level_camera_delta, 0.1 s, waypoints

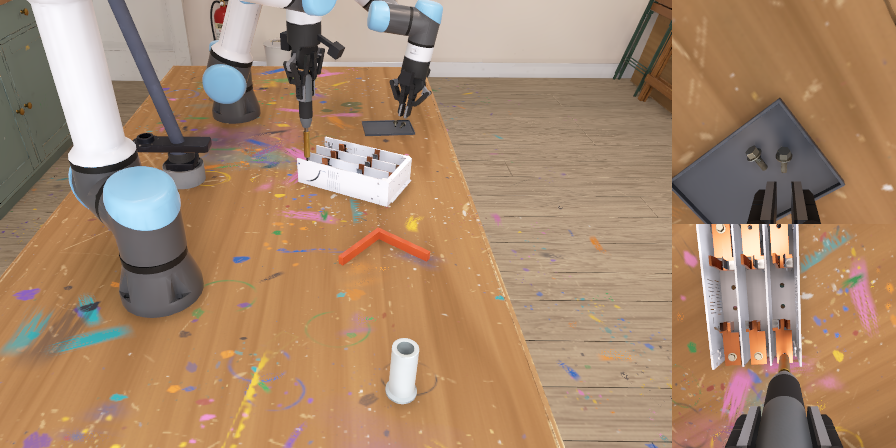R -69 438 1196, 0 100 1, -51 1 -86, 32. L 204 613 1499, -16 99 -4, 83 12 -55, 10. Camera 1437, 0 56 83, 100 0 0

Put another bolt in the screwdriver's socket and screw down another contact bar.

R500504500501500501490 L500500500
